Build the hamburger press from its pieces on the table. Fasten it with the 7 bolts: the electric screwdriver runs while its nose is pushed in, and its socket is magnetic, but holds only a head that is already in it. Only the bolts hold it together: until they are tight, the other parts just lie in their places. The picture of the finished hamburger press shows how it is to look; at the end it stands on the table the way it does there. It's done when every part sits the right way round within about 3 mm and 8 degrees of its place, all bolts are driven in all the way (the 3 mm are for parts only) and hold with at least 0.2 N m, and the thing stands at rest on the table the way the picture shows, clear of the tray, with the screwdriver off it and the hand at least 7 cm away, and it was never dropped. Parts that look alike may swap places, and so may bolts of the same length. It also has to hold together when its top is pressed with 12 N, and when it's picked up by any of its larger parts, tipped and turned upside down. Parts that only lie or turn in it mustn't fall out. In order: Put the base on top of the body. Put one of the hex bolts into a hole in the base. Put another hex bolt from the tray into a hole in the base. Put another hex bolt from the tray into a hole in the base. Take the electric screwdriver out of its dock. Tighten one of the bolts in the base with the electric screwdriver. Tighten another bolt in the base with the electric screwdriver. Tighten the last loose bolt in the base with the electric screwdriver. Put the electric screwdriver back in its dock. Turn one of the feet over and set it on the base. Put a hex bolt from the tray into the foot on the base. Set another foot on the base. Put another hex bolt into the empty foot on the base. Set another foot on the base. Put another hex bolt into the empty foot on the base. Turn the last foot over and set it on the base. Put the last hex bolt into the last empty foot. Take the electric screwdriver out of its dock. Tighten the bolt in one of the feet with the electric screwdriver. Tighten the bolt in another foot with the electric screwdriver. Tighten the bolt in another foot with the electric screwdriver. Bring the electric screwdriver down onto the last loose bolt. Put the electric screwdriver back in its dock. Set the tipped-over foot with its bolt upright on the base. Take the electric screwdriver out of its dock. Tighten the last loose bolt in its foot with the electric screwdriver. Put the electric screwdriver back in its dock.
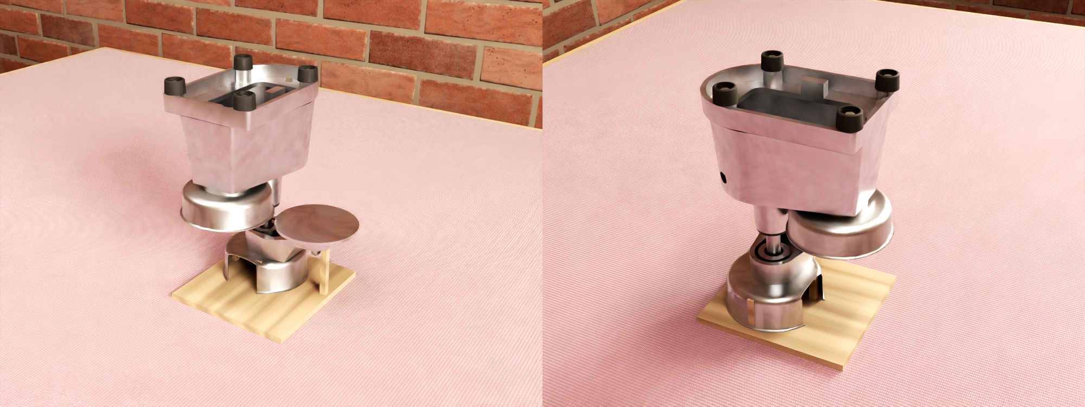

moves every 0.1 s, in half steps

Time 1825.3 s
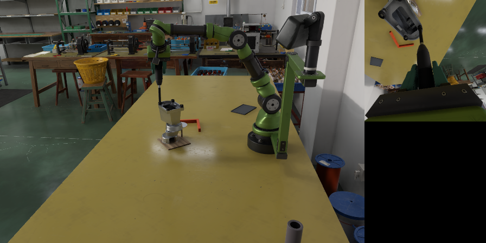C523 R472576575491585552401496489037e554539548

hold
hold
hold
hold
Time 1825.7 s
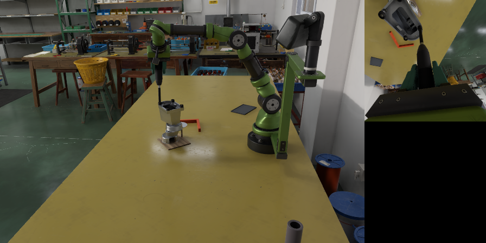C523 R472576575491585552401496489037e554539547

Re499502483
hold
hold
hold
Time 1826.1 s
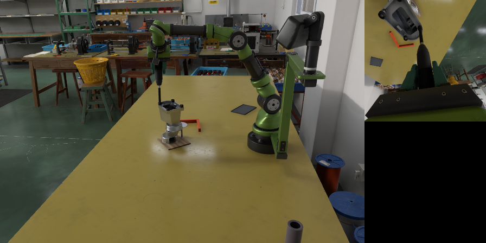C523 R472576575491585552401496489037e554540545

hold
hold
hold
hold
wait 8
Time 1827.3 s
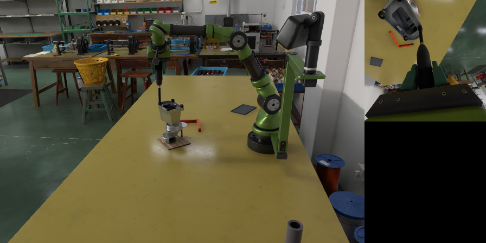C523 R472576575491585552401496489037e554540545

hold
hold
hold
hold
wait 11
